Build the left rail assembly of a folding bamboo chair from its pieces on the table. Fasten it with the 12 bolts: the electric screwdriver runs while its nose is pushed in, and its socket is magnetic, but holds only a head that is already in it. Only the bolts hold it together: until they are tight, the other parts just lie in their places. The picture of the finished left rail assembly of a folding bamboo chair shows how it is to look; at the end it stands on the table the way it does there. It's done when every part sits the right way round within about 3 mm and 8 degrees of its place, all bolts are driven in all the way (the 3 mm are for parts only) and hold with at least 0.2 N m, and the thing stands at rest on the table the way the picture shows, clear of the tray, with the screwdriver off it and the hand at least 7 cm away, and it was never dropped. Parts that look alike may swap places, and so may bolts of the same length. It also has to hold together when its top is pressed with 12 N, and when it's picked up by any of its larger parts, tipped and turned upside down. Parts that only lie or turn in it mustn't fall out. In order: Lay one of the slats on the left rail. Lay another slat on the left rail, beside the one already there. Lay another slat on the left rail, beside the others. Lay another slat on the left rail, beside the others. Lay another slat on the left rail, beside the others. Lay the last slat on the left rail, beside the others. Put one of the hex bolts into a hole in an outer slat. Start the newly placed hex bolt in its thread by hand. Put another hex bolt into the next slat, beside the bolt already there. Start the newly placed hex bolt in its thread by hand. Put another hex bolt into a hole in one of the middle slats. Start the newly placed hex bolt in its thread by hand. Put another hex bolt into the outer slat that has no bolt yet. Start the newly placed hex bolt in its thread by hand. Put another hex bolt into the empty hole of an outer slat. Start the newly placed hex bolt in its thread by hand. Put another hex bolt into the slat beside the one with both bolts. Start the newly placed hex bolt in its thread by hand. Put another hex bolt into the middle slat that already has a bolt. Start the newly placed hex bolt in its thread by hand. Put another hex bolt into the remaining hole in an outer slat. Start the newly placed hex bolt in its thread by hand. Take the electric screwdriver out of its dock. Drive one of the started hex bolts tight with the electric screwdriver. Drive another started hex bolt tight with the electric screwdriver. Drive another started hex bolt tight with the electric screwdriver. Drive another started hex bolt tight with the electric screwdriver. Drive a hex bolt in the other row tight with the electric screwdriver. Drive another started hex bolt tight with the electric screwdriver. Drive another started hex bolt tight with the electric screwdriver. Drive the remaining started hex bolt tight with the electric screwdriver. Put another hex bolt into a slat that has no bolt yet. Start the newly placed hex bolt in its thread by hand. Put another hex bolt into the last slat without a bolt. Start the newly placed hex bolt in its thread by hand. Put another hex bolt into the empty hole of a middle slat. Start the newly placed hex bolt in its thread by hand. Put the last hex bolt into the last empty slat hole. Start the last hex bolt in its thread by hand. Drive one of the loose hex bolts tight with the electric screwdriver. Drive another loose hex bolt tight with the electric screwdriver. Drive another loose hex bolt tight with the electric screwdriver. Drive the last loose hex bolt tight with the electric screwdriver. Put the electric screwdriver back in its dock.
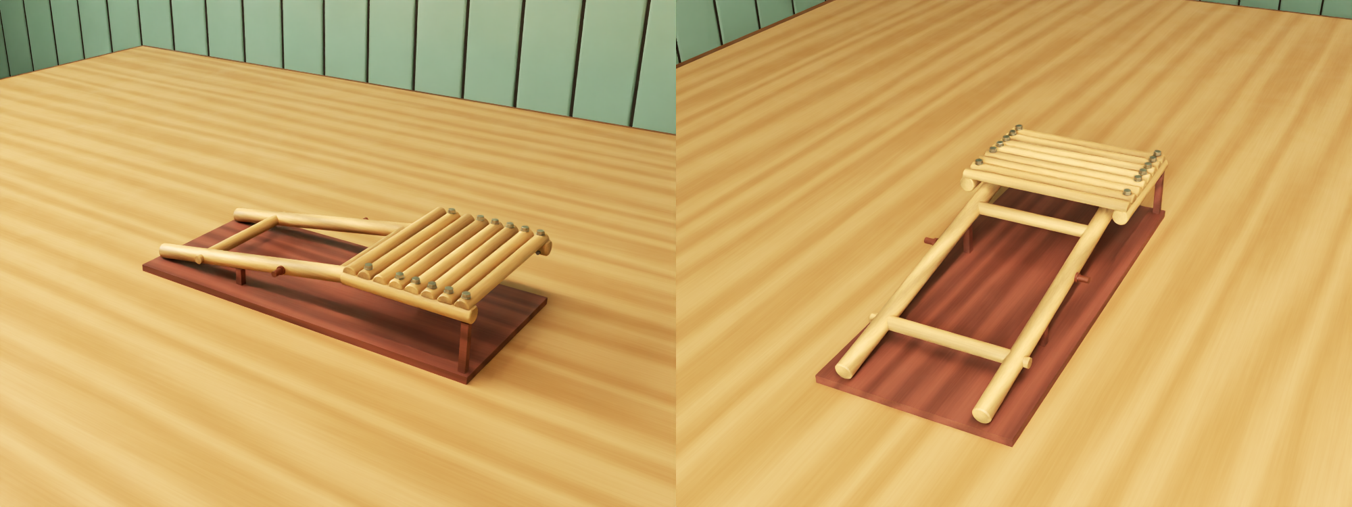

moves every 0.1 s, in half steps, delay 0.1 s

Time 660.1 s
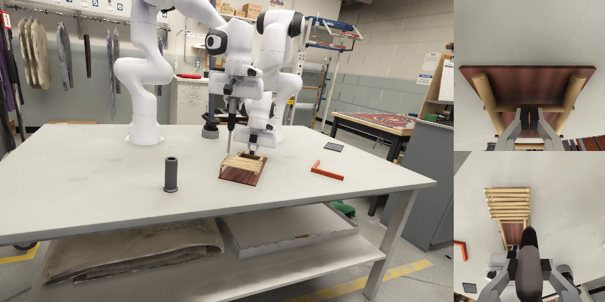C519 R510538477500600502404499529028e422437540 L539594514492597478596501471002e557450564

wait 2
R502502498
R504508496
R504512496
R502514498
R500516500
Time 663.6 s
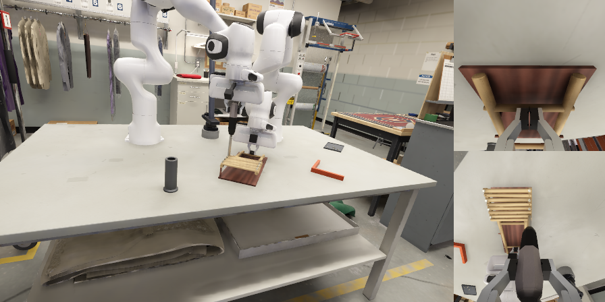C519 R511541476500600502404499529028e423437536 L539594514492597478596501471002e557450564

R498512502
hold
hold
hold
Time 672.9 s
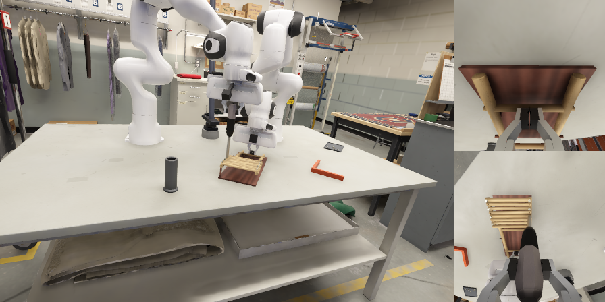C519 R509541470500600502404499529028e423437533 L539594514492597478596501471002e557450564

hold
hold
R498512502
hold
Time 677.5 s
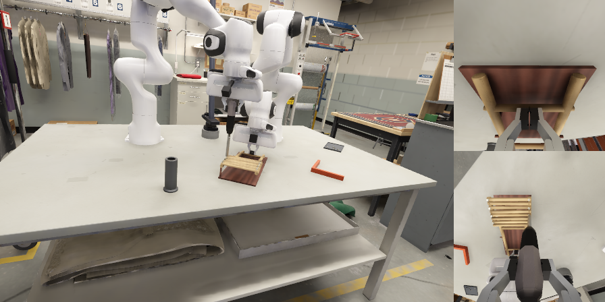C519 R509538470500600502404499529028e423437535 L539594514492597478596501471002e557450564

R494494483
R492498479
R492500481
R494502485
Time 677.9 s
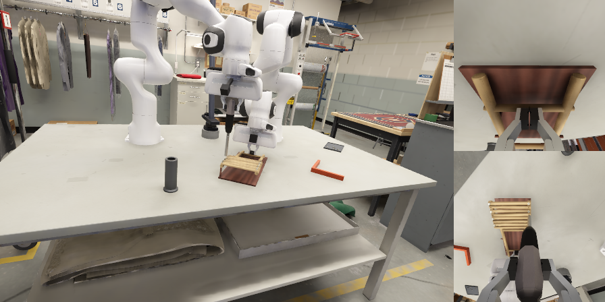C519 R508537467500600502404499529028e423437534 L539594514492597478596501471002e557450564

R495500489
R497500494
hold
hold
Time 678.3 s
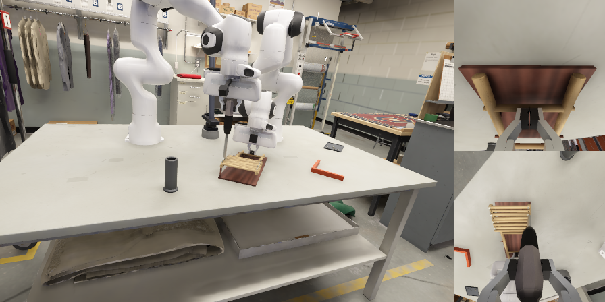C519 R506538464500600502404499529028e423437533 L539594514492597478596501471002e557450564

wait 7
R500500498
R502506498
R504510498
R502512500
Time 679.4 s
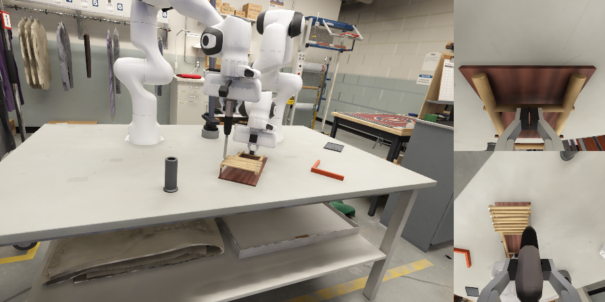C519 R506538464500600502404499529028e423437532 L539594514492597478596501471002e557450564

R500514500
R500518502
hold
hold
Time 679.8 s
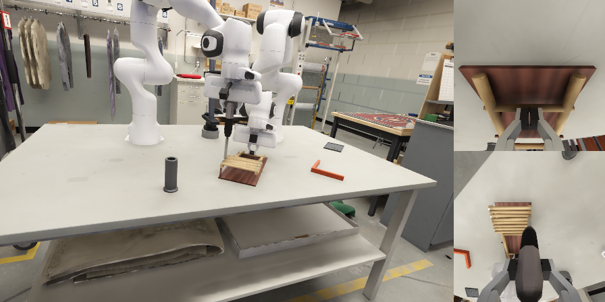C519 R507540464500600502404499529028e423438531 L539594514492597478596501471002e557450564

hold
R498510500
hold
R498512500
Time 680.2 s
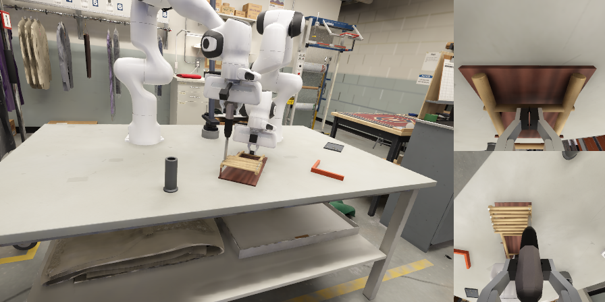C519 R507540464500600502404499529028e423438531 L539594514492597478596501471002e557450564

hold
hold
R498512502
hold
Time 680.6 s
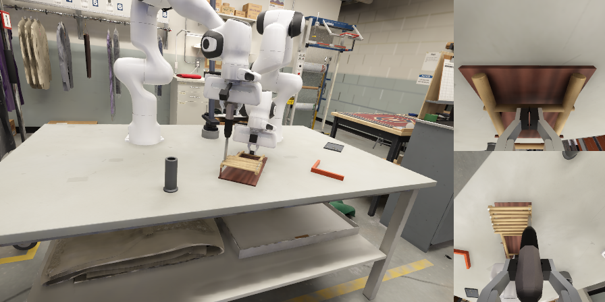C519 R507541464500600502404499529028e423438530 L539594514492597478596501471002e557450564

hold
hold
hold
hold
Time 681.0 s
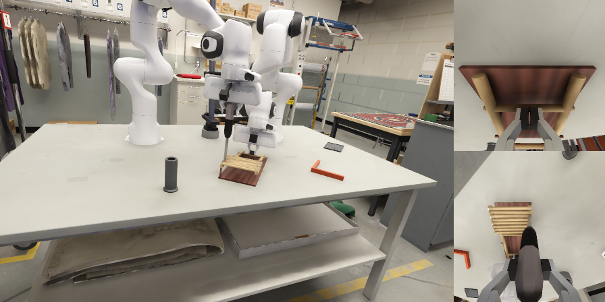C519 R507541464500600502404499529028e423438530 L539594514492597478596501471002e557450564

hold
hold
hold
hold
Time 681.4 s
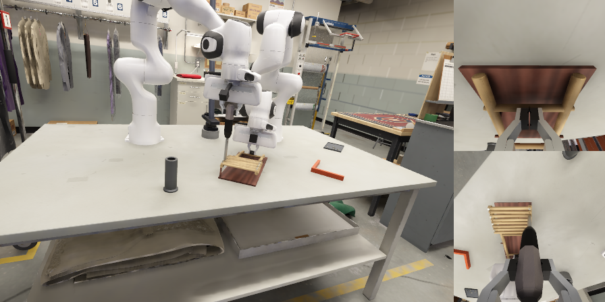C519 R507541464500600502404499529028e423438530 L539594514492597478596501471002e557450564

hold
R498512502
hold
hold
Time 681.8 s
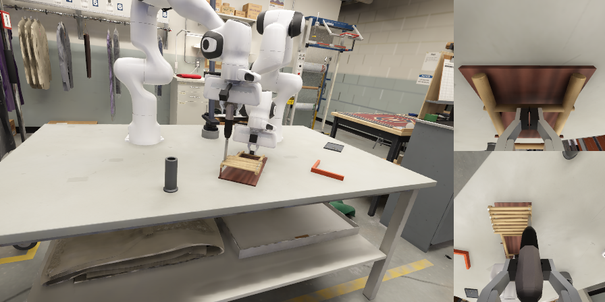C519 R507541464500600502404499529028e423438530 L539594514492597478596501471002e557450564

hold
R498512502
hold
hold
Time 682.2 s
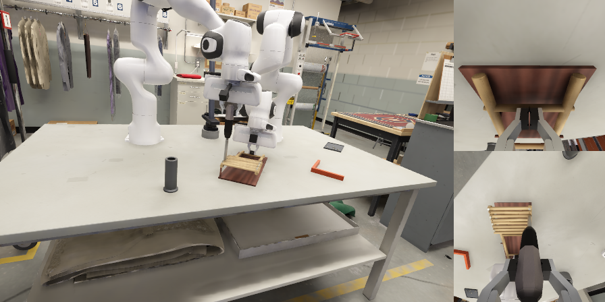C519 R507541464500600502404499529028e423438530 L539594514492597478596501471002e557450564

R498514500
hold
R498512502
hold
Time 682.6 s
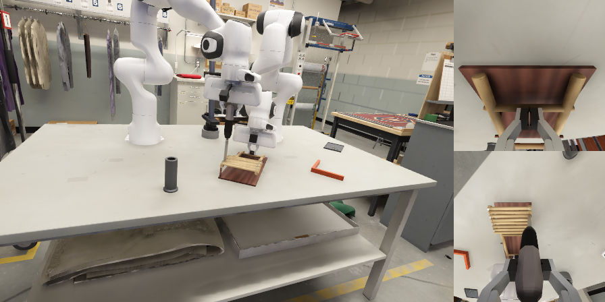C519 R507541464500600502404499529028e424438530 L539594514492597478596501471002e557450564

R498512502
hold
hold
R498512502
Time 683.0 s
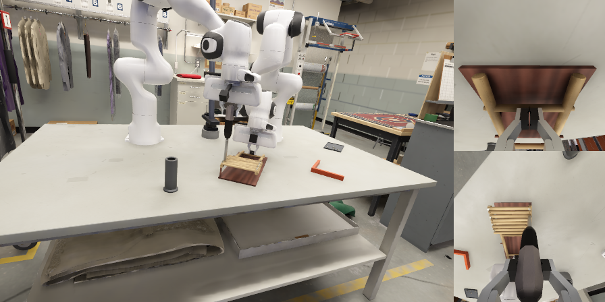C519 R507541464500600502404499529028e424438530 L539594514492597478596501471002e557450564

R498514502
hold
hold
R498512502
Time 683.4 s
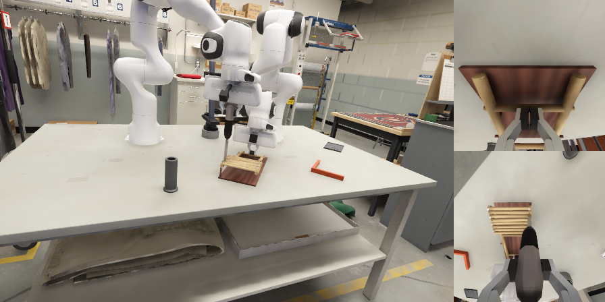C519 R507542464500600502404499529028e424438530 L539594514492597478596501471002e557450564

hold
hold
hold
R498514500
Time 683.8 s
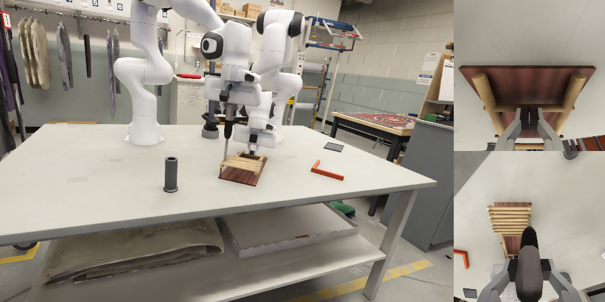C519 R507542464500600502404499529028e424438530 L539594514492597478596501471002e557450564

hold
hold
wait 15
R498512502
R498510502
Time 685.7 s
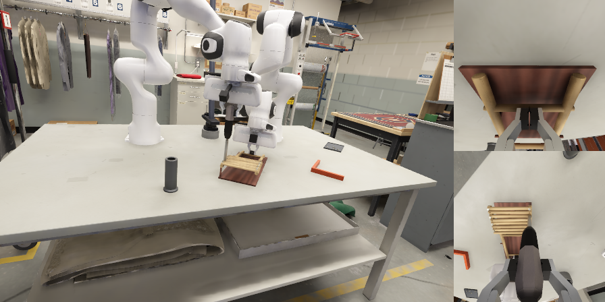C519 R507542464500600502404499529028e424438530 L539594514492597478596501471002e557450564

R498506502
R498502500
R500498500
R500494500
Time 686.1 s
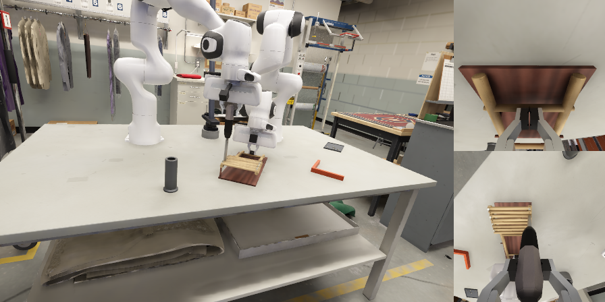C519 R507541464500600502404499529028e423438530 L539594514492597478596501471002e557450564

R500490502
R498484500
R498480496
R497484492
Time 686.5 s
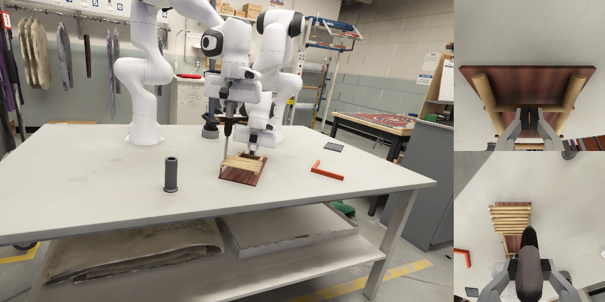C519 R507539464500600502404499529028e423438531 L539594514492597478596501471002e557450564

R495488489
R494492485
R492494481
R492498481
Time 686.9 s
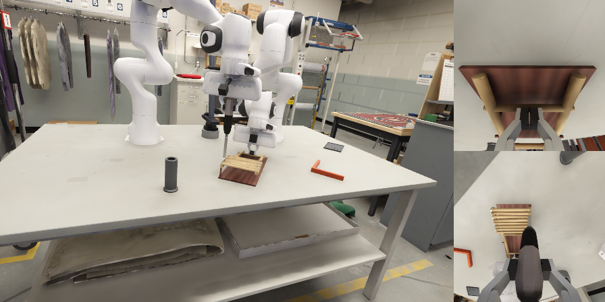C519 R506537461500600502404499529028e423438532 L539594514492597478596501471002e557450564

R494500485
R495502487
R497502492
R498502496
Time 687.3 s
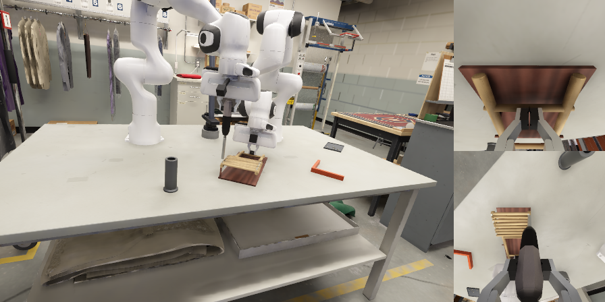C519 R505537458500600502404499529028e423438530 L539594514492597478596501471002e557450564

R500500498
hold
hold
hold
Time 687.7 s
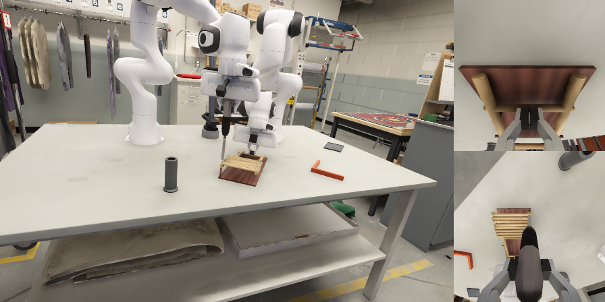C519 R505537458500600502404499529028e423438529 L539594514492597478596501471002e557450564

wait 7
R500504500
R502508500
R502512502
R502512500
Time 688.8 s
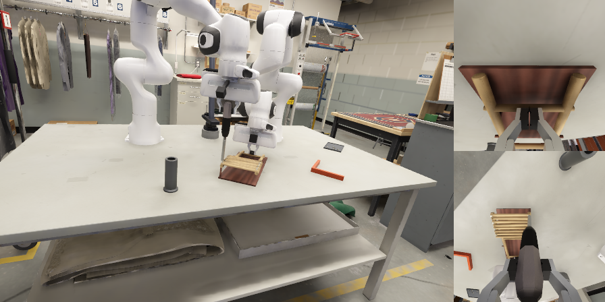C519 R505539458500600502404499529028e423438529 L539594514492597478596501471002e557450564

R500514500
R500516500
hold
hold
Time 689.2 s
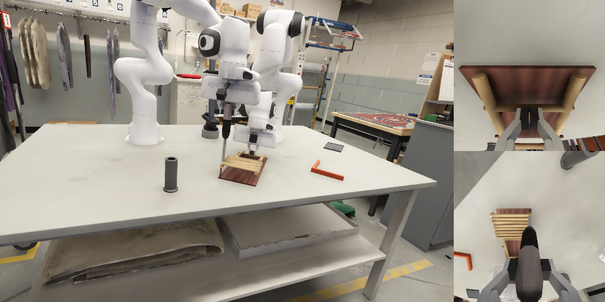C519 R505540458500600502404499529028e423438528 L539594514492597478596501471002e557450564

hold
R498510502
hold
R498510500
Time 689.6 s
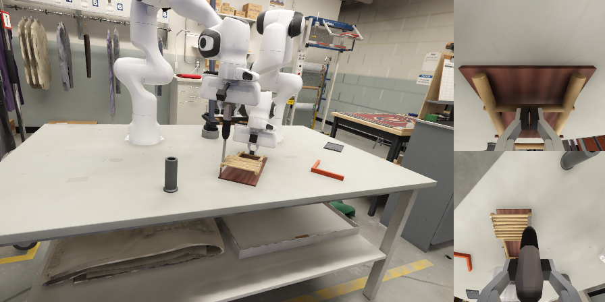C519 R505540458500600502404499529027e423438528 L539594514492597478596501471002e557450564

R498510500
hold
hold
hold
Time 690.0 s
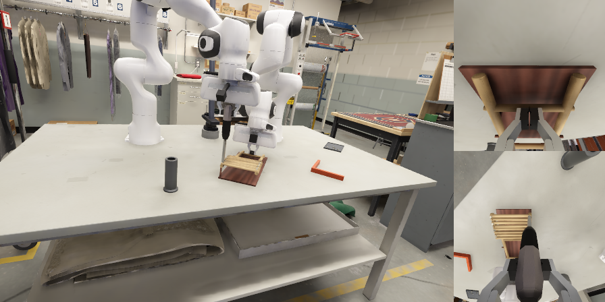C519 R505541458500600502404499529027e423439527 L539594514492597478596501471002e557450564

hold
hold
hold
hold
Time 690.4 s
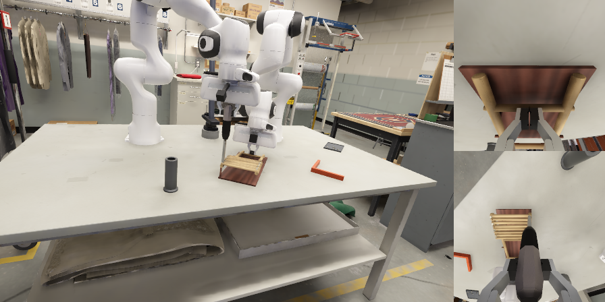C519 R505541458500600502404499529027e423439527 L539594514492597478596501471002e557450564

hold
hold
hold
hold
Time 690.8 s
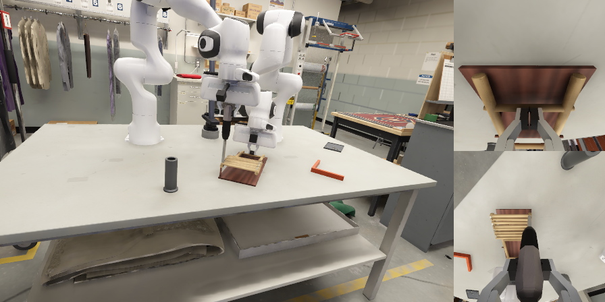C519 R505541458500600502404499529027e423439527 L539594514492597478596501471002e557450564

hold
R500510502
hold
R498510502
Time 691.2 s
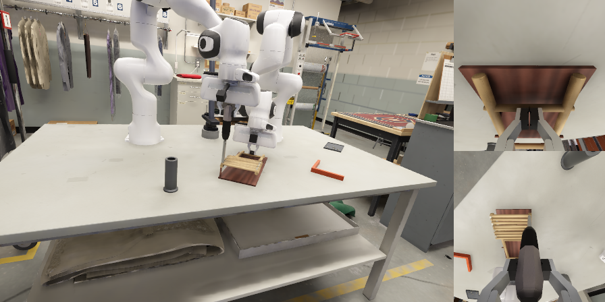C519 R505541458500600502404499529027e423439527 L539594514492597478596501471002e557450564

R498510500
hold
hold
R498510502
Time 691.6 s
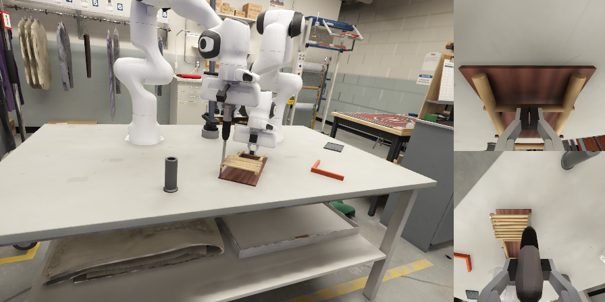C519 R505541458500600502404499529027e424439527 L539594514492597478596501471002e557450564

hold
hold
hold
hold
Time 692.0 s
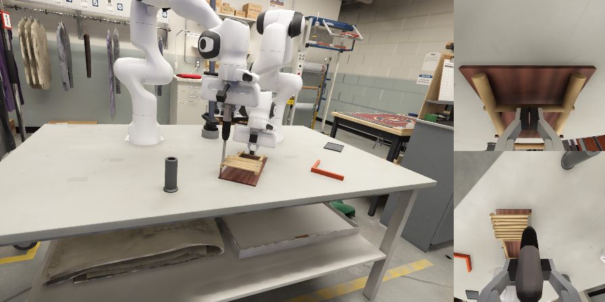C519 R505541458500600502404499529027e424439527 L539594514492597478596501471002e557450564

hold
hold
hold
hold
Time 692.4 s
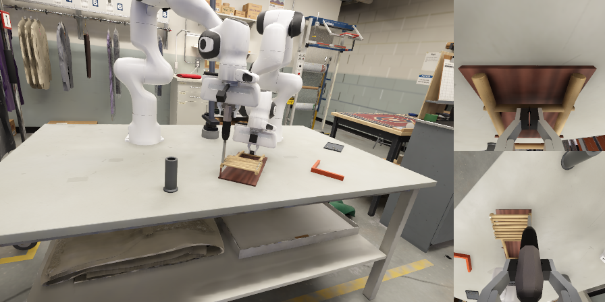C519 R505541458500600502404499529027e424439527 L539594514492597478596501471002e557450564

R498510500
R498512500
hold
hold
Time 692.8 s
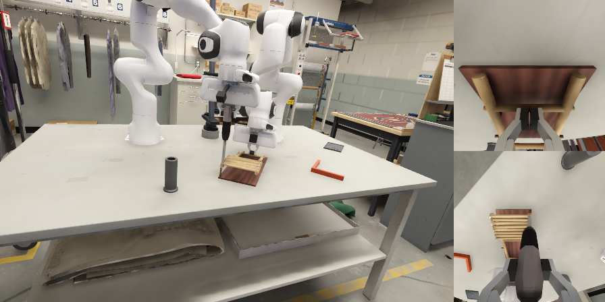C519 R505542458500600502404499529027e424439527 L539594514492597478596501471002e557450564

R498512502
hold
hold
hold
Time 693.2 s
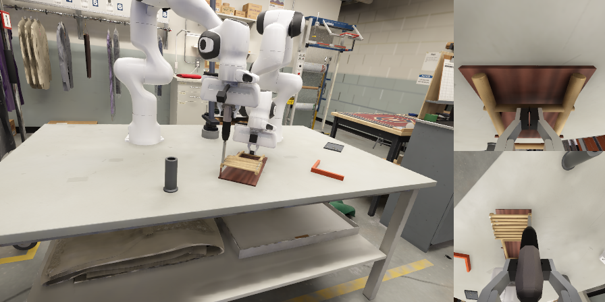C519 R505542458500600502404499528027e424439527 L539594514492597478596501471002e557450564

hold
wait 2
R498514502
hold
hold
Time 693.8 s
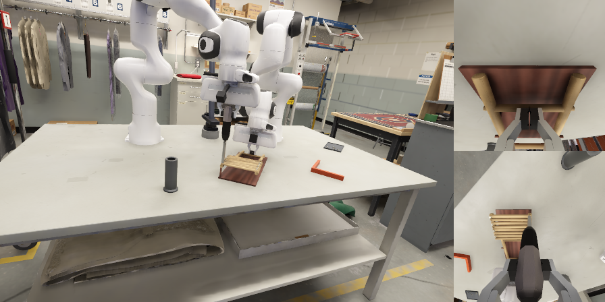C519 R505542458500600502404499529027e424439527 L539594514492597478596501471002e557450564

hold
hold
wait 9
R498512500
R498510500
